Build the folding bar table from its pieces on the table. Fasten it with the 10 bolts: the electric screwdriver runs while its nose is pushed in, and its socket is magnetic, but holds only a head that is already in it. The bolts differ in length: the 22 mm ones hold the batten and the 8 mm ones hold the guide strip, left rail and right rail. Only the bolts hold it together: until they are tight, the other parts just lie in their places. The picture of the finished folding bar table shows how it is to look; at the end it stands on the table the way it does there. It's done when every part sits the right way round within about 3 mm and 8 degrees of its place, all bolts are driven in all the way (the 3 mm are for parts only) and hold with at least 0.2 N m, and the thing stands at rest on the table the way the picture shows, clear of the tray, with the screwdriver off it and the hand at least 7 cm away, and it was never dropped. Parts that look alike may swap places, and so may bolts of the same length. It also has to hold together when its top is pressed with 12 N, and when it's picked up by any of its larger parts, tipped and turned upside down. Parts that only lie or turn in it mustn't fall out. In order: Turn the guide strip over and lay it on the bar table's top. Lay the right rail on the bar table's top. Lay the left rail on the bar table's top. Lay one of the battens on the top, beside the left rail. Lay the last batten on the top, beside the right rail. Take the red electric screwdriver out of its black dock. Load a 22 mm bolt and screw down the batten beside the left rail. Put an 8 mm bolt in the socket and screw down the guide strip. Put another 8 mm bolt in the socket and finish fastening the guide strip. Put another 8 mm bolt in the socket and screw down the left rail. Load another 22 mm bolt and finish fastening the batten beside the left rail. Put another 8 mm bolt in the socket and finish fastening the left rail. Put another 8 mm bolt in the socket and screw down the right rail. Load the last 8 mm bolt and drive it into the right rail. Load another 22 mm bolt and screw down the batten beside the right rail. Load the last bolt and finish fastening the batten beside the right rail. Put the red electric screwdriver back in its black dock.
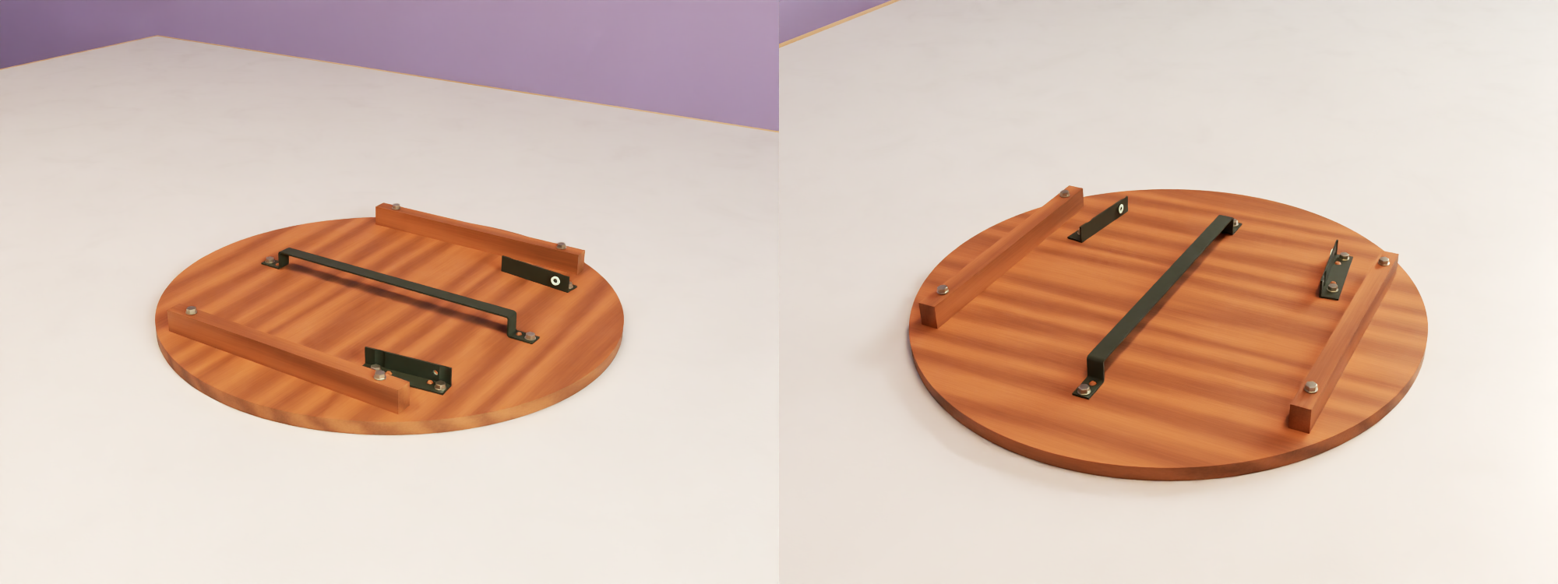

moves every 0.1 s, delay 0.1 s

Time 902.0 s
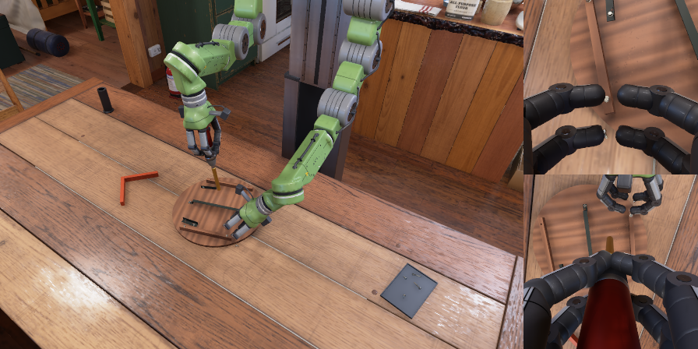C543 R464663447512599494467498406000t520495645i518506645m482508645r482489646e477618522 L479723428442580517549518585008t519512631i518488630m482488630r482512631e554650481

R501492502 L509510483488514472500
R501493501 L509510486489513475500
R500493501 L508511488490511478500
R500493501 L506511492492508483500
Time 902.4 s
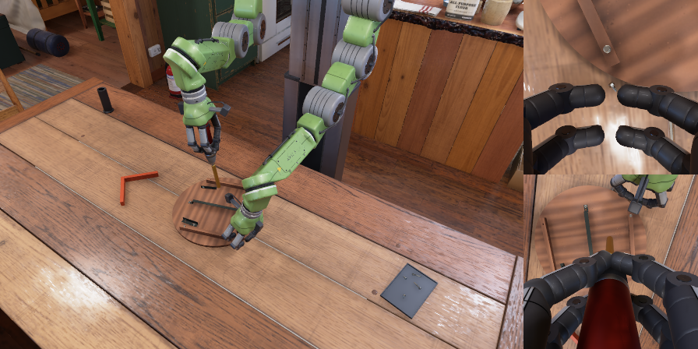C543 R464661447512599494467498406000t520495645i518506645m482508645r482489646e477617522 L484728420479597510570508571008t519512631i518488630m482488630r482512631e543644473

R501494502 L504510495494506488500
R501495502 L502508498496504493500
L501505500498502497500
R501497501
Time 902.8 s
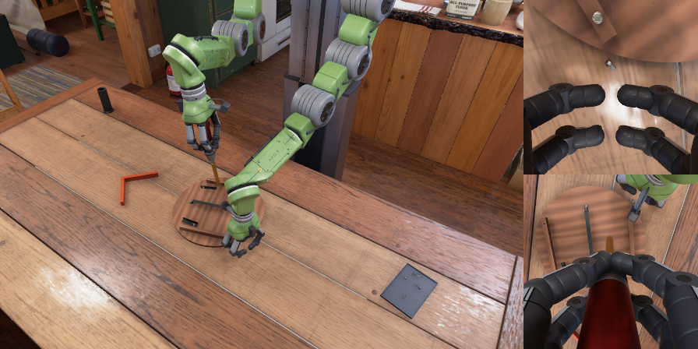C543 R464659447512599494467498406000t520495645i518506645m482508645r482489646e477615522 L486733417498600502577500564008t519512631i518488630m482488630r482512631e535641469

L501500502
hold
hold
hold
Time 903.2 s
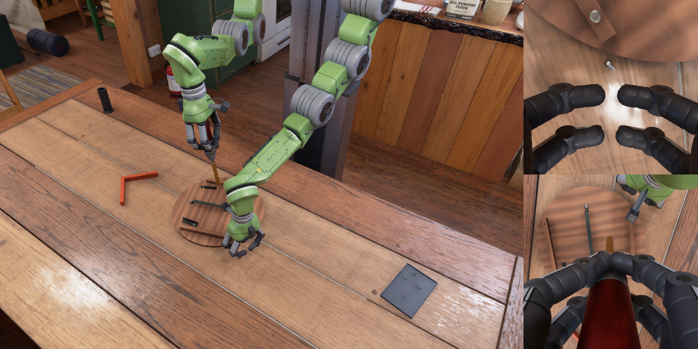C543 R464659447512599494467498406000t520495645i518506645m482508645r482489646e477615522 L486733417499600502577500564008t519512631i518488630m482488630r482512631e535641469

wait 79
L500501502
L499503503500499499500
L497505505500498499500
L496506505500498500500
L496507505500498500500
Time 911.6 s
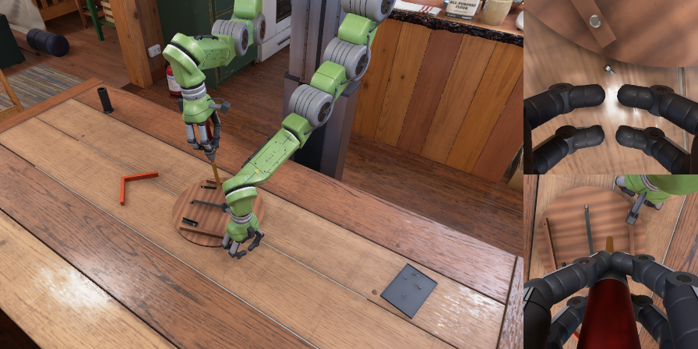C543 R464659447512599494467498406000t520495645i518506645m482508645r482489646e477615522 L485735418499600502576499565008t519512631i518488630m482488630r482512631e533641469

L497506504
L499506503499499500500
L500504501
L500502501
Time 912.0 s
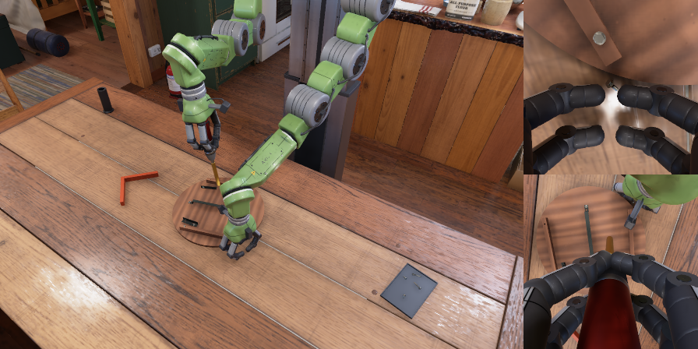C543 R464659447512599494467498406000t520495645i518506645m482508645r482489646e477615522 L484738419500600502575499567008t519512631i518488630m482488630r482512631e531640468

L500500501
L501500502
hold
hold
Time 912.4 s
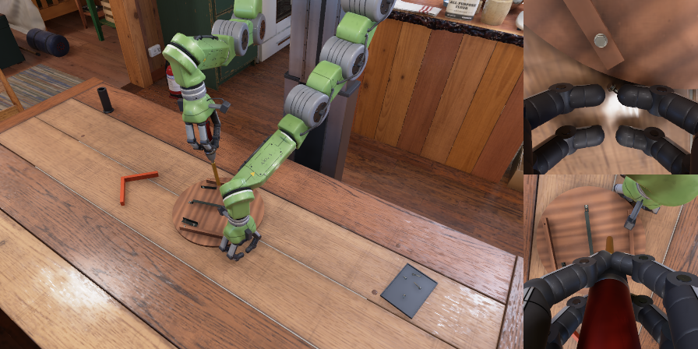C543 R464659447512599494467498406000t520495645i518506645m482508645r482489646e477615522 L484739419500600502575499567008t519512631i518488630m482488630r482512631e531640468

hold
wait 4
Lt500494500i500505500m500505500r500495500
hold
Lt500495500r500495500
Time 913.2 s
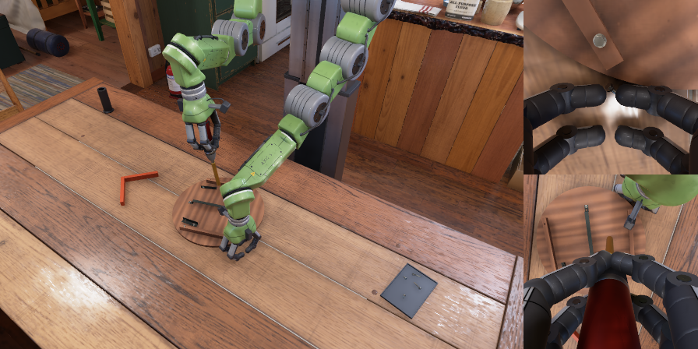C543 R464659447512599494467498406000t520495645i518506645m482508645r482489646e477615522 L484739419500600502575499567001t519508631i518491630m482491630r482509631e531640468

Lt500502500i500498500m500505500r500495500
Lt500500499i500501500m500501500r500499500
L501500501r500500499
L500501501t500499500r500500499
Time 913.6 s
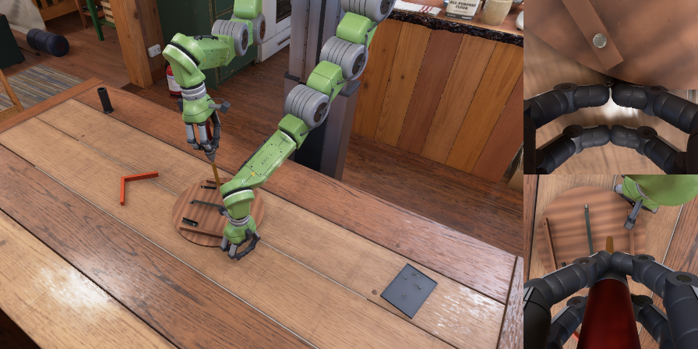C543 R464659447512599494467498406000t520495645i518506645m482508645r482489646e477615522 L484739419500600502575499567000t519507630i518492631m482493631r482507631e531640468

L500501501
L501501502
hold
hold
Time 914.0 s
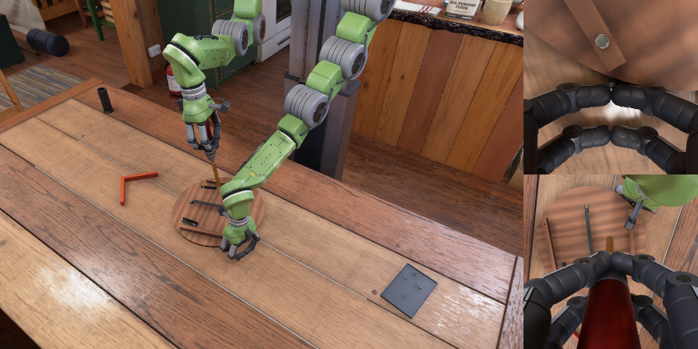C543 R464659447512599494467498406000t520495645i518506645m482508645r482489646e477615522 L483739419499600501575500567000t519507630i518492630m482493630r482507630e531640467

hold
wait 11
Lt500498499i500504498m500503498r500497498
L502499502t500496497i500507496m500506496r500493496
L502497502t500495497i500508496m500507496r500492496
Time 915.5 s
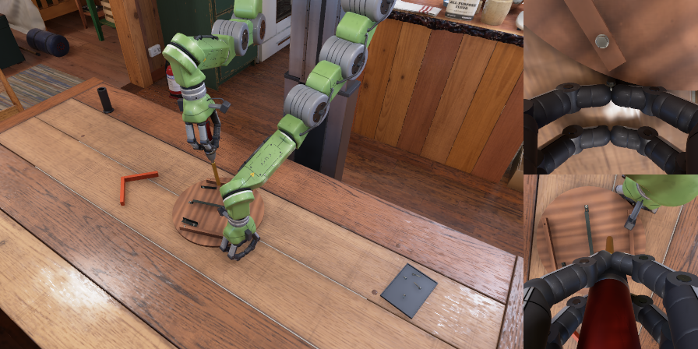C543 R464659447512599494467498406000t520495645i518506645m482508645r482489646e477615522 L483739419499600502575499567000t519507630i518493630m482493630r482507630e531640467

L501495502
L501491502
L501487501
L501486501i500507495
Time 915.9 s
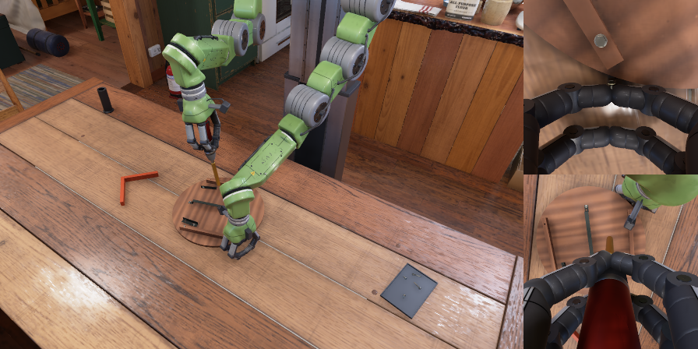C543 R464659447512599494467498406000t520495645i518506645m482508645r482489646e477615522 L484737419500600501575499567000t519507630i518494630m482494629r482505630e532641469

L501488501
L501493501
L500496501
L500498501
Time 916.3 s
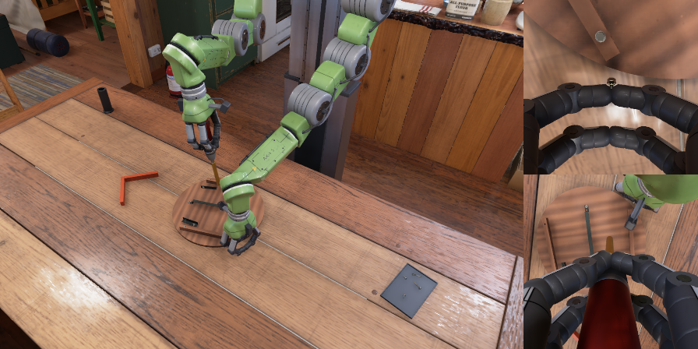C543 R464659447512599494467498406000t520495645i518506645m482508645r482489646e477615522 L484733419499600501575500567000t519506630i518493630m482494629r482505630e533641470

hold
hold
hold
hold
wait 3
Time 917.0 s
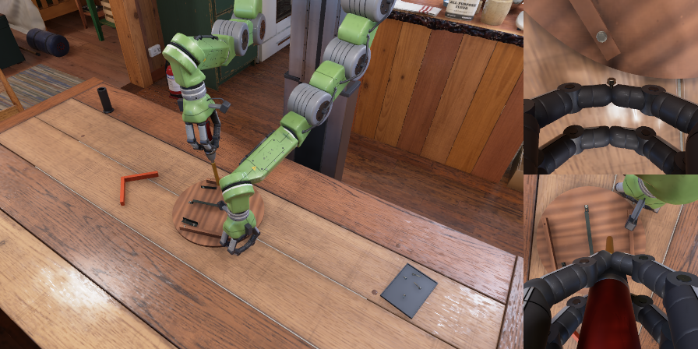C543 R464659447512599494467498406000t520495645i518506645m482508645r482489646e477615522 L484733419500600502575499567000t519506630i518493630m482494629r482505630e533641470

hold
hold
hold
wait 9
Li500508495
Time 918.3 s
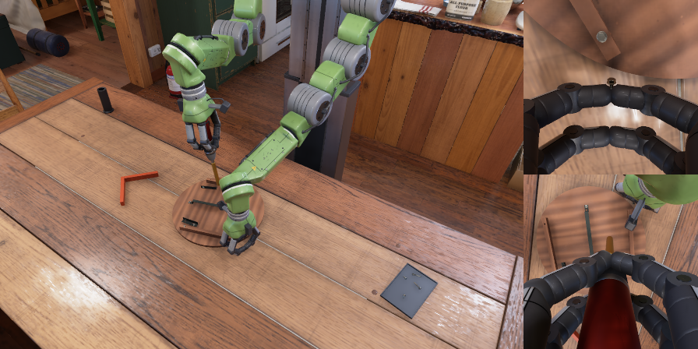C543 R464659447512599494467498406000t520495645i518506645m482508645r482489646e477615522 L484733419500600502575499567000t519506630i518493630m482494629r482505630e533641470

hold
hold
hold
hold
hold
Lt500496498
hold
hold
hold
hold
hold
hold
hold
hold
hold
hold
hold
Li500508494
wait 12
L501497501
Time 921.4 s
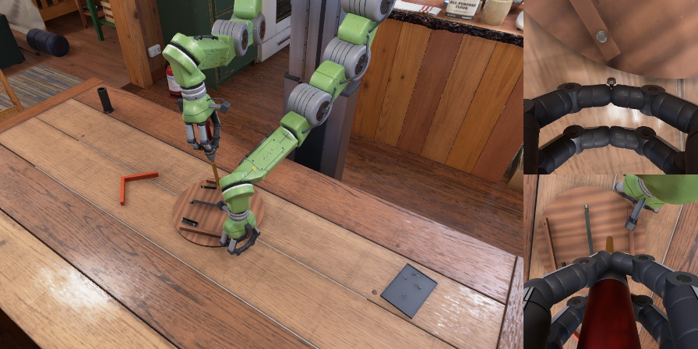C543 R464659447512599494467498406000t520495645i518506645m482508645r482489646e477615522 L484733419500600502575499567000t519506630i518493630m482494629r482505630e533641470

L501493501
L501487501
L501482501
L501482501
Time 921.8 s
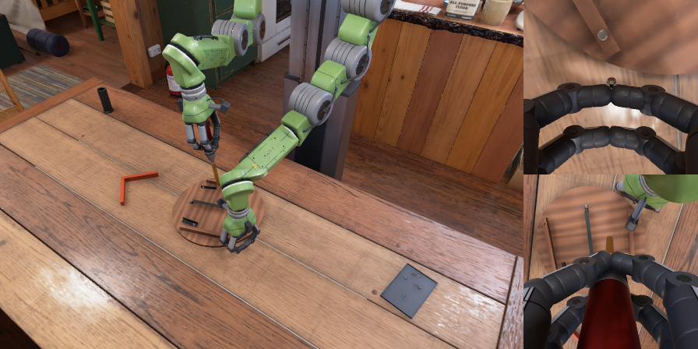C543 R464659447512599494467498406000t520495645i518506645m482508645r482489646e477615522 L484730419499600501575500567000t519506630i518493630m482494629r482505630e534641471

L501485501
L500491501
L500496501
hold
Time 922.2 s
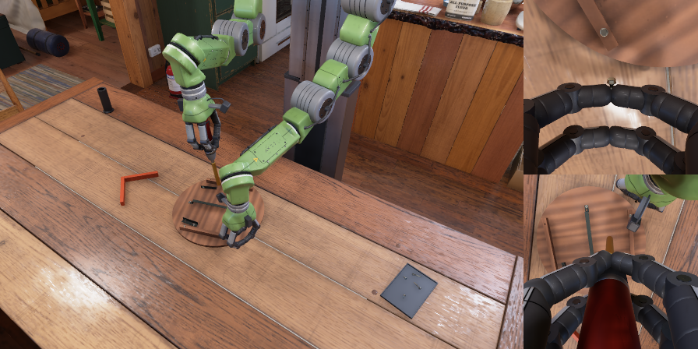C543 R464659447512599494467498406000t520495645i518506645m482508645r482489646e477615522 L484725419499600501575500567000t519506630i518493630m482494629r482505630e535640472

hold
hold
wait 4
B500501500
B500509500
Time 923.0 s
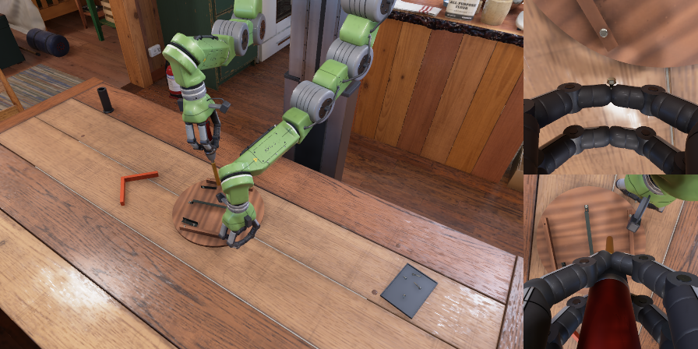C543 R464659447512599494467498406000t520495645i518506645m482508645r482489646e477615522 L484725419500600502575499567000t519506630i518493630m482494629r482505630e535640472

B500523500
B500537500
L506500498501500501500 B500547500
B500553500
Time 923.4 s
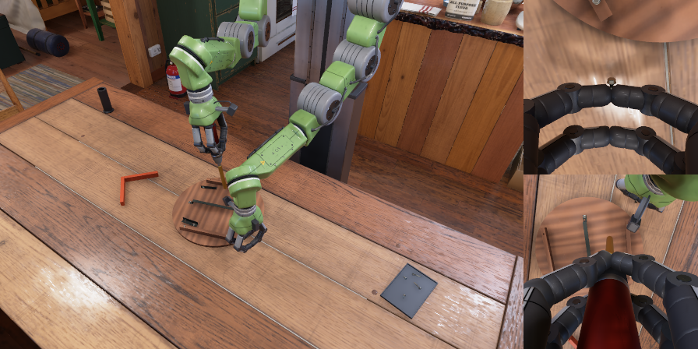C543 R474659440513599494467498406000t520495645i518506645m482508645r482489646e488615514 L494725412500600501575499566000t519506630i518493630m482494629r482505630e546640464

Li500509493 B500556500
B500553500
B500546500
Lt500497499 B500534500
